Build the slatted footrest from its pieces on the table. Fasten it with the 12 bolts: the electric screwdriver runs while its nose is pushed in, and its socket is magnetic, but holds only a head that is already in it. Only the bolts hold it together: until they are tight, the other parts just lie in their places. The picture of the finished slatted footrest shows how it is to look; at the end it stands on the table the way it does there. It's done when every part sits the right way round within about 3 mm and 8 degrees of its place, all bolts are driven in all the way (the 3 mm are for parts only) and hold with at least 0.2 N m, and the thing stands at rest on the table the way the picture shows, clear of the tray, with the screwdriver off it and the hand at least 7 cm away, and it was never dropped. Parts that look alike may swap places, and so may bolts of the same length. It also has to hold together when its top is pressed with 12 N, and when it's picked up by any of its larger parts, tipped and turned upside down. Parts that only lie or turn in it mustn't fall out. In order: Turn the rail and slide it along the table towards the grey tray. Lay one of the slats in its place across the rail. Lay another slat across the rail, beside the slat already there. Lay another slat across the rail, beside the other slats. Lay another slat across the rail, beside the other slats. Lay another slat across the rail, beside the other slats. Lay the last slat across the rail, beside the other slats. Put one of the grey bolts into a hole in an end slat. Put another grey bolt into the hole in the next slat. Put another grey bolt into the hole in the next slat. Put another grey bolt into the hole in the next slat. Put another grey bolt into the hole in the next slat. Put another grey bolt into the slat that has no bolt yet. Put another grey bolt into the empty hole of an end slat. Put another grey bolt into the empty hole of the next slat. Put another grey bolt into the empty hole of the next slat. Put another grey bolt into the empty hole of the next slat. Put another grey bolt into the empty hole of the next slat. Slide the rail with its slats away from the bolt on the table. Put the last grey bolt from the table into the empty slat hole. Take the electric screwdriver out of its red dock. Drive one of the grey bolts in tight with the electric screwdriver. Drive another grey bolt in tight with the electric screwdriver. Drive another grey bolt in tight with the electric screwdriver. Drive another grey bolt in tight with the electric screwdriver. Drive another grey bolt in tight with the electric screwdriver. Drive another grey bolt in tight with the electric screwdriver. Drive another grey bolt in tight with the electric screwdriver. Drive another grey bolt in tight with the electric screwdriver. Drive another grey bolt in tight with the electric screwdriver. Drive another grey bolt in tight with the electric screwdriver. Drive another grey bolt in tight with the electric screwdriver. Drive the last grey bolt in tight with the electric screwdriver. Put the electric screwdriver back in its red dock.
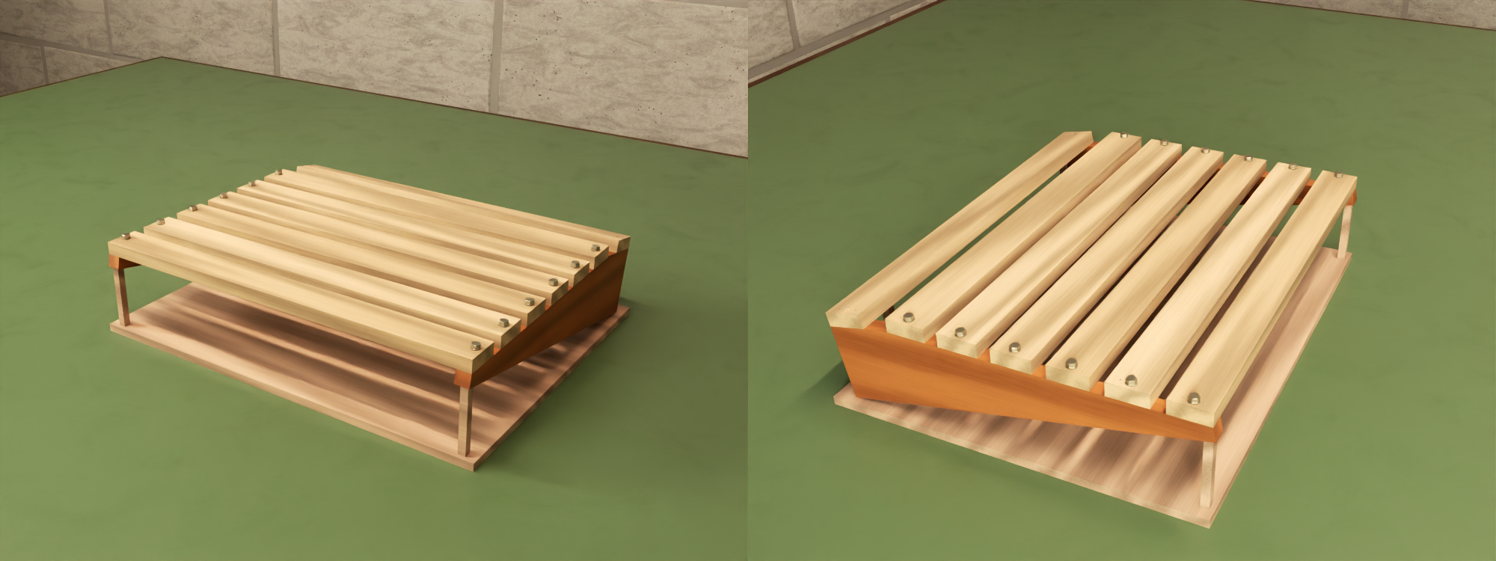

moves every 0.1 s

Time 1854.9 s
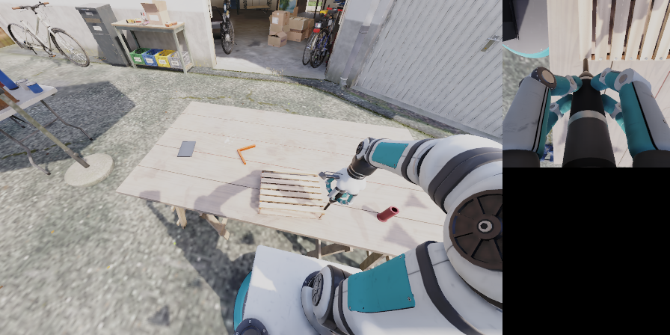C551 R585650330498600502587501549029t500478645i522493645m513518645r487518644l479493645e553531251 E513551

Rt503526483
Rt503526483
Rt503526483
Rt503526483
Rt503526483
Rt503526483
R500499499t503526483
R500498499t503526483
Rt503526483
R500499500t503526483
Rt503526483
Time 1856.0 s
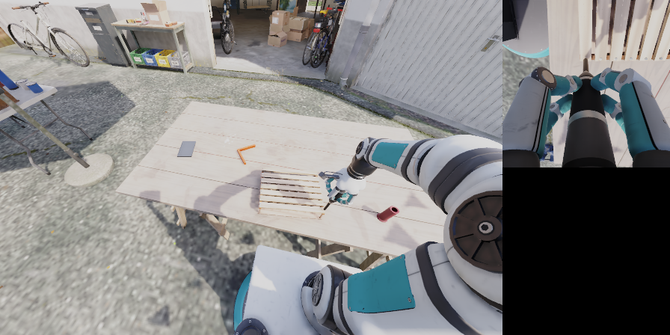C551 R585650330498600502587501549029t500478645i522493645m513518645r487518644l479493645e552531251 E513551

R501499500t503526483
R502499500t503526483
R503499499t503526483
Rt503526483
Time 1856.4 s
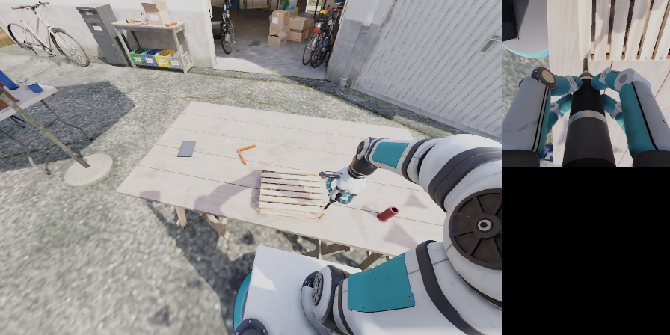C551 R586650330498600502587501549029t500478645i522493645m513518645r487518644l479493645e553531251 E513551

R501499497t503526483i462517467
Rt503526483
R499499497t503526484
R499499499t503526483
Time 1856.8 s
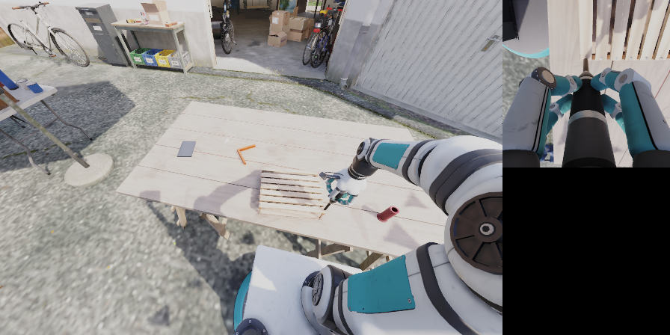C551 R585650329498600502587501549029t500478645i522493645m513518645r487518644l479493645e552531250 E513551

R499499500t503526483i462517466
R499499501t503526483
R500499502t503526483
R501499502t503526483
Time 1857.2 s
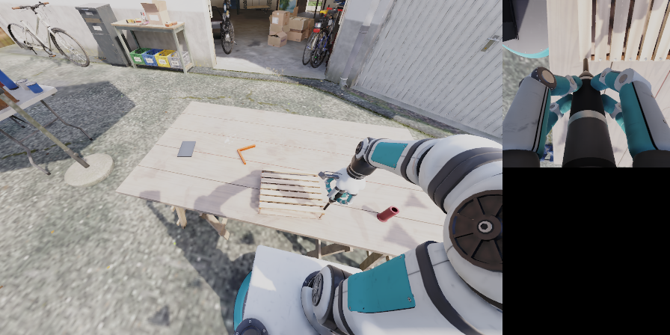C551 R585650330498600502587501549029t500478645i522493645m513518645r487518644l479493645e553531251 E513551

R502499501t503526483
R503498500t503526483m478465466
R504498499t503526483
R503498498t503526483
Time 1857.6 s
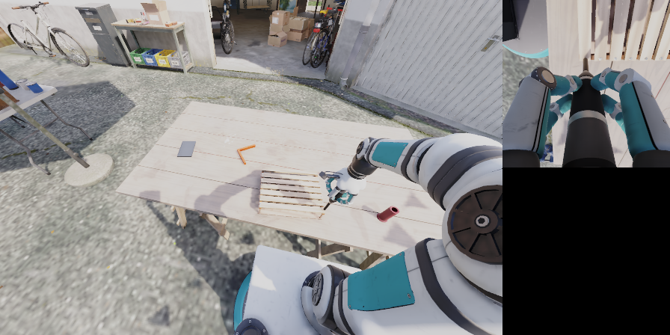C551 R586651330498600501587501549029t500478645i522493645m513518645r487517644l479493645e553531252 E513551

R502498497t503526483i462517467m478465465
R500497498t503526483m478465466
R498497499t503526483
R499498500t503526483i462517466m479465466
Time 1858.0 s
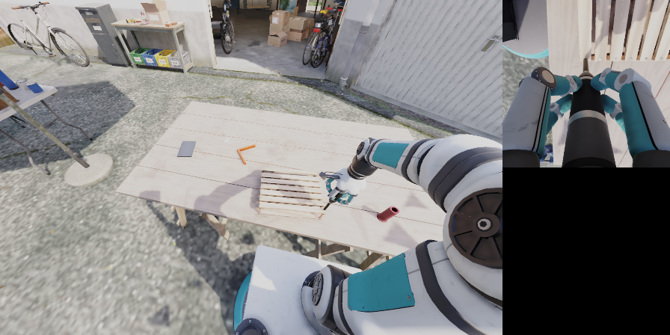C552 R586651330498600502587501549029t500478645i522493645m513519645r487518644l479493645e553531251 E513551

R500499499t503526483i461517465
Rt503526483
Rt503526483i462516466
Rt503526483
Rt503526483
Rt503526483l530510478
Rt503526483
R501499499t503526483
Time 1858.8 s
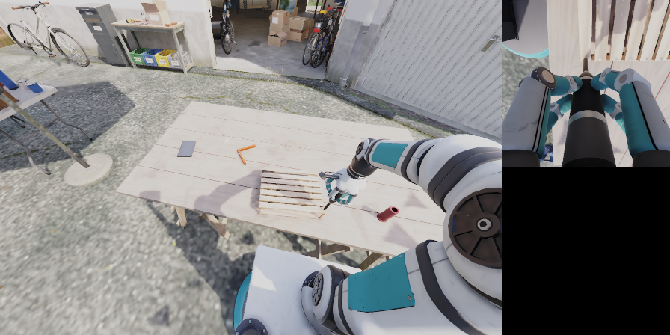C551 R585651330498600502587501549029t500478645i522493645m513519645r487518644l479493645e553531251 E513551

R501500499t503526483
R501502499t503526483
R500503499t503526483
R500503499t503526483
R500503499t503526483m479465467
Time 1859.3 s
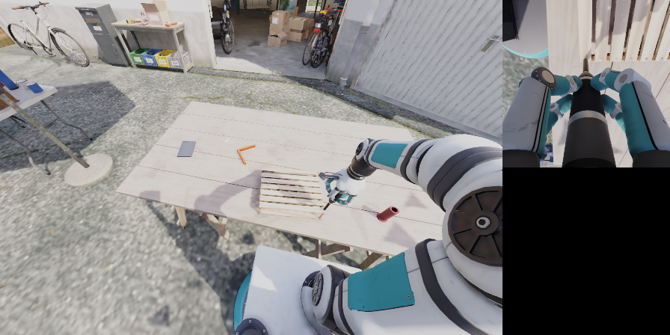C551 R585651330498600502587501549029t500478645i522493645m513519645r487518644l479494645e553531252 E513551

R500504499t503526483
Rt503526483
Rt503526483
Rt503526483
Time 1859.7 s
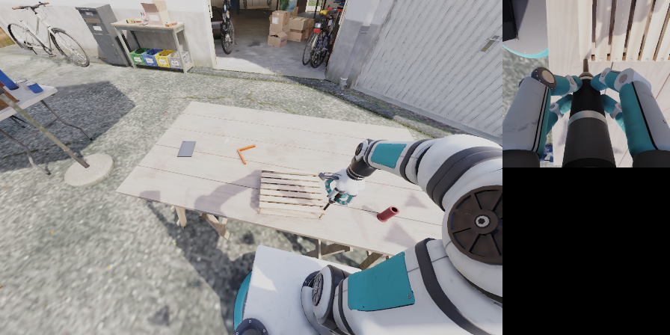C551 R585652330498600502587501549029t500478645i522493645m513519645r487518644l479494645e553531252 E513551

Rt503526484
Rt503526483
R501503499t503526483
Rt503526483
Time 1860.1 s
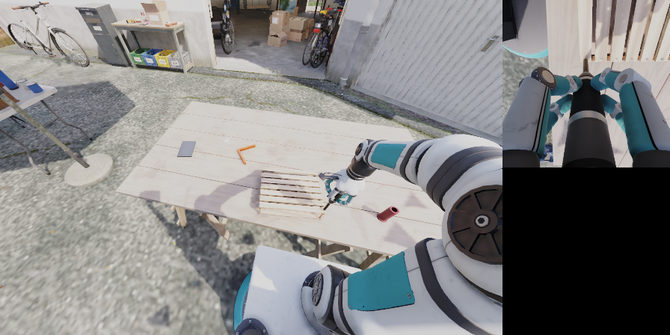C551 R586652330498600502587501549029t500478645i522493645m513519645r487518644l479494645e553531252 E513551

Rt503526483i462517467
Rt503526483
Rt503526483
Rt503526483
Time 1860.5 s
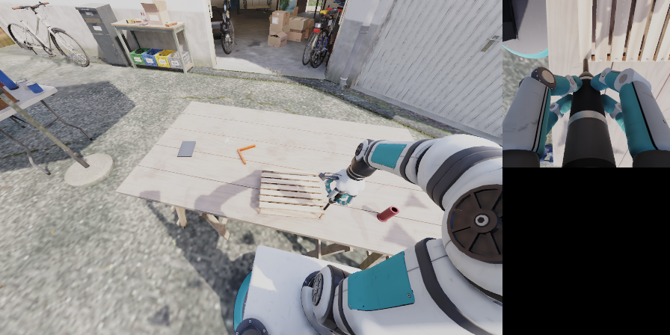C551 R586652330498600502587501549029t500478645i522493645m513519645r487518644l479494645e553531252 E513551

R500503499t503526483
Rt503526483
Rt503526483i462517466
Rt503526483
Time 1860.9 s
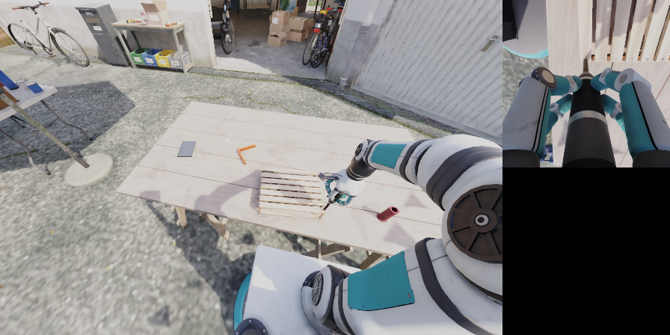C551 R585652330498600502587501549029t500478645i522493645m513519645r487518644l479494645e553531252 E513551

Rt503526483
Rt503526483
Rt503526483
R500503499t503526483r522473474
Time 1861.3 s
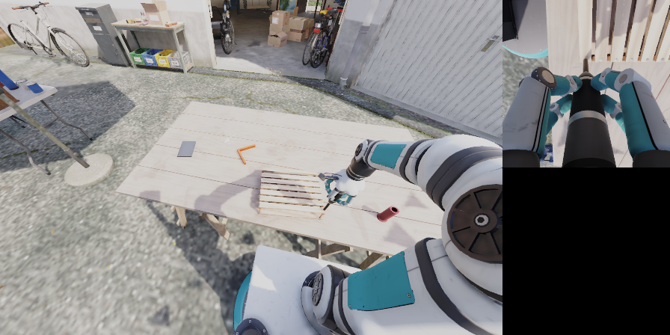C551 R585652330498600502587501549029t500478645i522493645m513519645r487518644l479494645e553531252 E513551

Rt503526483
R501503499t503526483
R501503499t503526483
R501504499t503526483i462517467
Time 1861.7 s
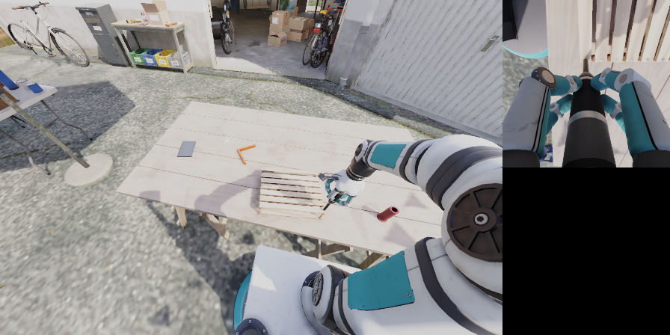C551 R586652330498600502587501549029t500478645i522493645m513519645r487518644l479494645e553531252 E513551

Rt503526483
Rt503526483
R500503499t503526483
Rt503526483
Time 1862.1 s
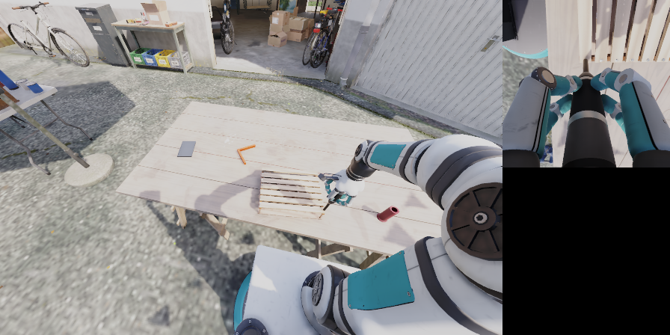C551 R585653330498600502587501549029t500478645i522493645m513519645r487518644l479494645e553531253 E513551

Rt503526483i462517466
R501503500t503526483
Rt503526483
Rt503526483i462517467m479465466
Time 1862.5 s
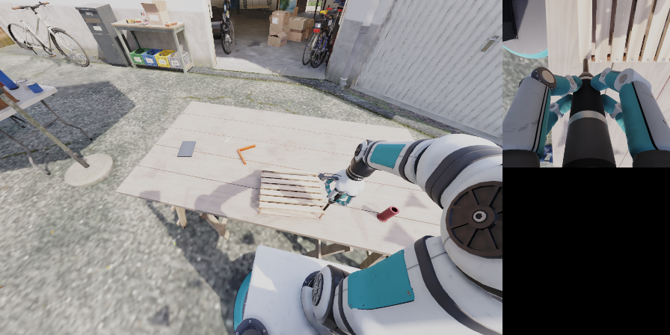C551 R586653330498600502587501549029t500478645i522493645m513519645r487518644l479494645e554531253 E513551

R500503499t503526483
Rt503526483
Rt503526483i462517466m479465467
R501503499t503526483
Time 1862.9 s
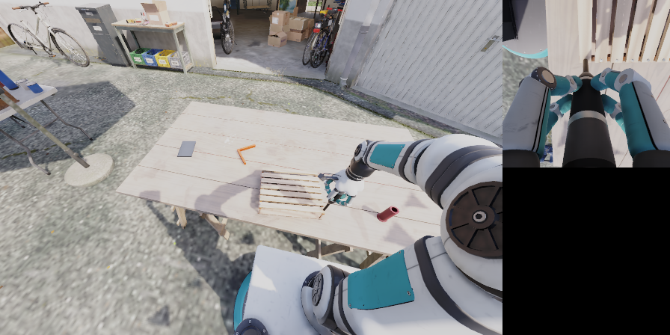C551 R585653330498600502587501549029t500478645i522493645m513519645r487518644l479494645e553531253 E513551

Rt503526483
Rt503526483i462517467m479465466
Rt503526483
Rt503526483
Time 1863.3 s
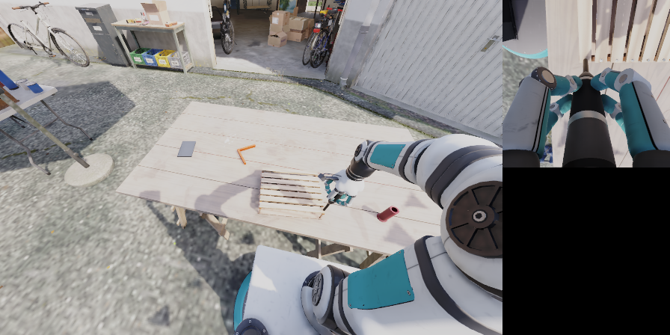C551 R586653330498600502587501549029t500478645i522493645m513519645r487518644l479494645e554531253 E513551

R500503499t503526483
Rt503526483m479465467
Rt503526483i462517466
Rt503526483
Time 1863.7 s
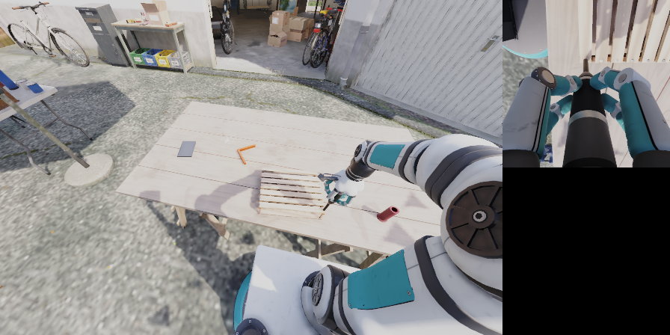C551 R585653330498600502587501549029t500478645i522490645m516517645r490519644l479496644e554531253 E513551

Rt503526483i464518469m478466468r520471474l531507478
Rt503526483i464521468m476468469l531503478
Rt503526483
Rt503526483r519471474l531505478
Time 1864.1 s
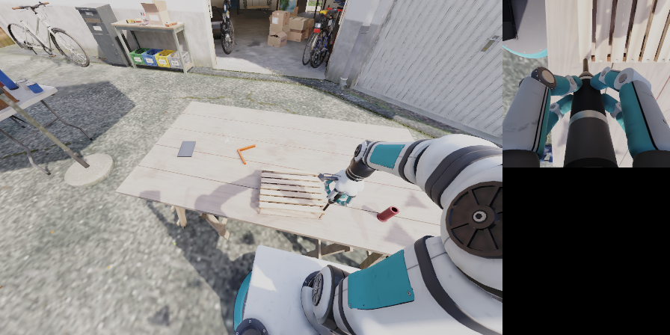C551 R585653330498600502587501549029t500478645i522492645m515518645r488518644l480494644e553531253 E513551

Rt503526483m478466467l531506478
Rt503526483i463519467m478466467
Rt503526483
Rt503526483m478467468
R501500499t503526483
R500496499t503526483m478466467
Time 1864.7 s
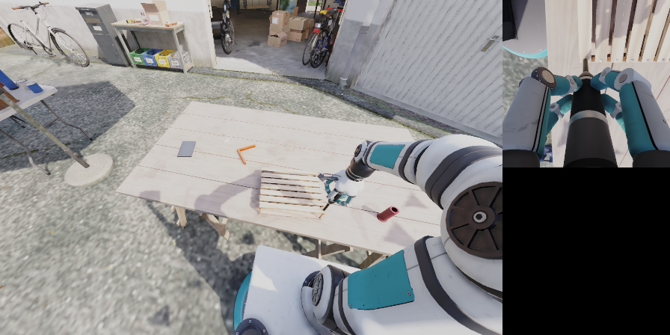C551 R586653330498600502587501549029t500478645i522492645m514518645r488518644l480494644e553531253 E513551

R500495499t503526483m477466467r520471474
R500496499t503526483i462519466m478466467
R502495501498500501500t503526483i462519465
R503495505496500502500t503526483i461519464m478465465
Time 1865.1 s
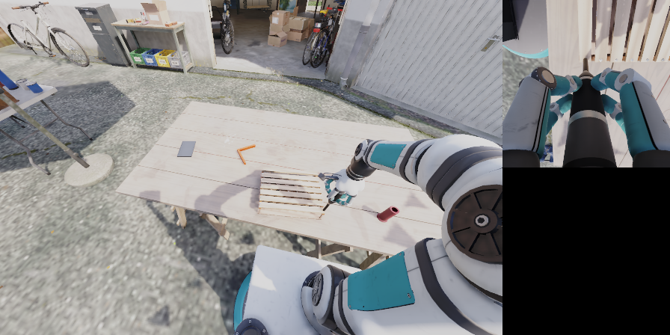C551 R585652330498600501587502549029t500478645i522493645m513519645r487517644l480493645e553531253 E513551

R500496503497500499500t503526483i462519465
R494497497501500494500t503526483
R495496491506500495500t503526483i462518465m479465466l531508478
R502495488508500501500t503526483i461518464
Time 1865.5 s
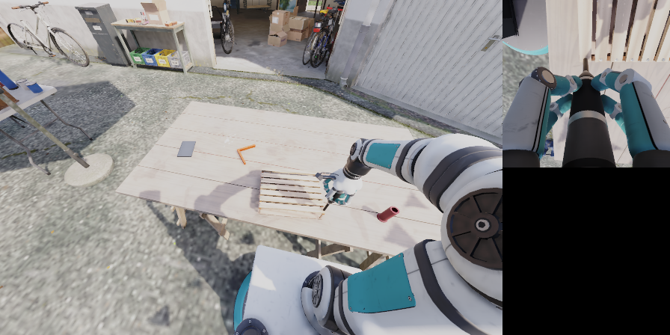C552 R584652330502600502587497549029t500478645i522493645m513519645r486517644l479493645e552531250 E513551

R508495494504500505500t503526483m479464465r522472474
R509497504497500506500t503526483
R504499507495500503500t503526483i462517465l531509478
R499499503498500499500t503526483
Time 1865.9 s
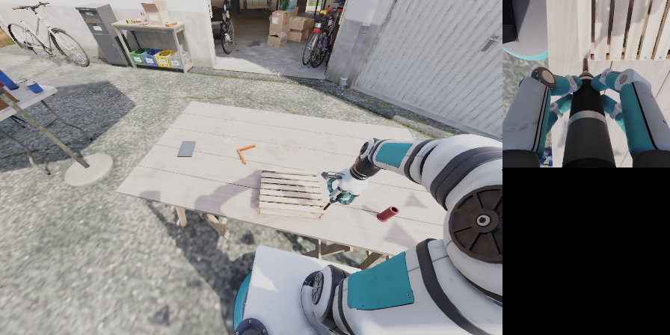C552 R586651330495600502587503549029t500478645i522494645m513519645r486517644l479493645e553531252 E513551

R496497500500500497500t503526483m479464466
R498497502t503526483i461517464
R501498506t503526483
R502499509t503526483i461517465
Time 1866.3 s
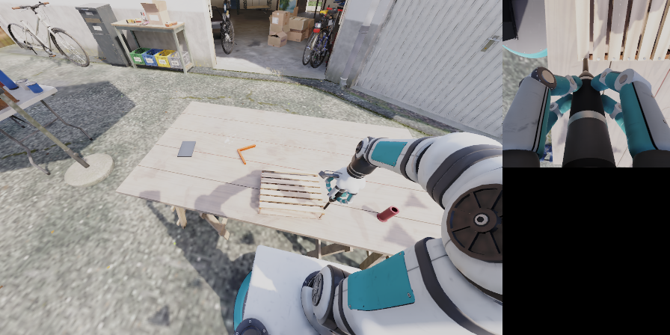C551 R586650332498600502587501549029t500478645i522493645m513519645r486517644l479493645e553531253 E513551

R501499507t503526483m479464465
Rt503526483r523473474
Rt503526483l530510478
Rt503526483m479464466
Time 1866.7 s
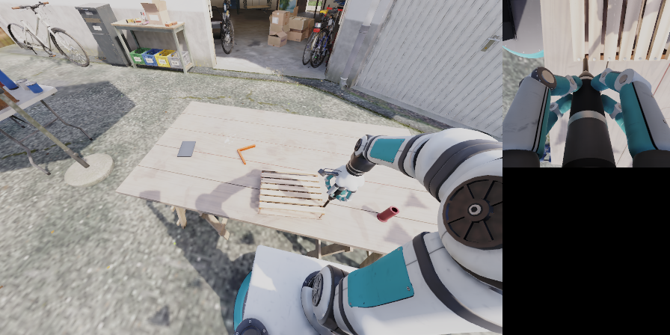C552 R586651333498600502587501549029t500478645i522493645m513519645r487517644l479493645e554531254 E513551

Rt503526483i462517465
Rt503526483m480464466
Rt503526483
Rt503526483
Rt503526483
Rt503526483i462516466m480465467
Rt503526483
Rt503526483m479464466
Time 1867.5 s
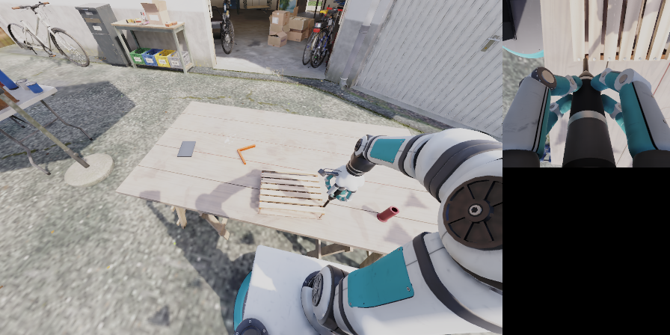C551 R586651333498600502587501549029t500478645i522493645m513519645r487518644l479493645e554531254 E513551

Rt503526483i462517465
Rt503526483
Rt503526483
Rt503526483
Rt503526483
R500497499t503526483
R500492499t503526483m480464466
R500485499t503526483
R500481499t503526483i462516466
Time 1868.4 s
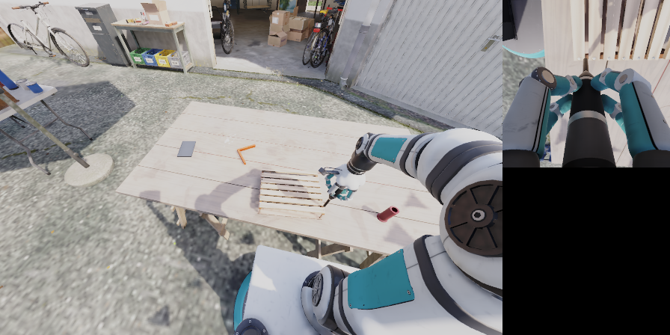C552 R586648333498600502587501549029t500478645i522493645m513519645r487518644l479493645e553531252 E513551

R500481499t503526483
R501486499t503526483
Rt503526483
Rt503526483
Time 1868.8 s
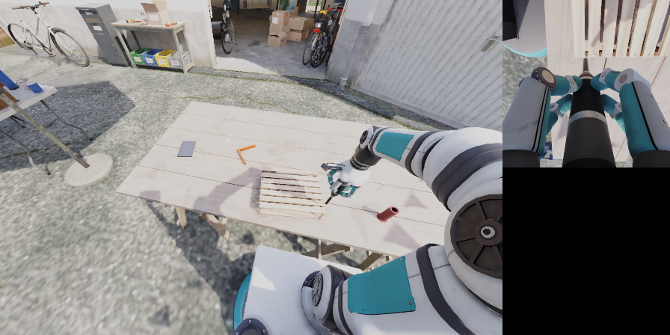C551 R586643333498600502587501549029t500478645i522493645m513518645r487518644l479493645e552531250 E513551

Rt503526483
Rt503526483
Rt503526483
Rt503526483
Rt503526483
Rt503526483
Rt503526483
Rt503526483
Rt503526483
Rt503526483
Rt503526483
Rt503526483
Rt503526483
Rt503526483
Rt503526483
Rt503526483r523472473
Rt503526483
Rt503526483
Rt503526483
Rt503526483
Rt503526483
Rt503526483
Rt503526483
Rt503526483
Rt503526483
Rt503526483r522472473
Rt503526483
Rt503526483
Rt503526483
Rt503526483
R499498500500498500500t503526483
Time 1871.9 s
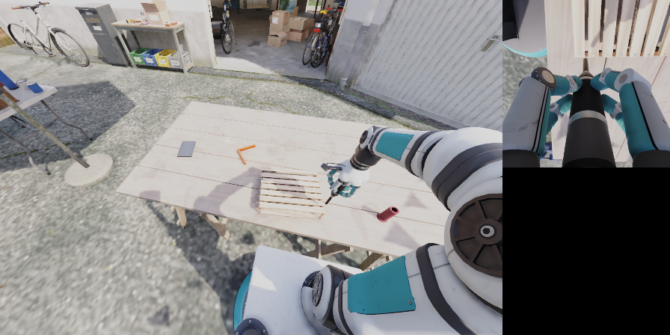C551 R586643333498600502587501549029t500478645i522493645m513518645r487518644l479494645e552531250 E513551

R496498501500494500500t503526483
R491498503500487500500t503526483
R483499506500478500500t503526483
R476499507500469499500t503526483
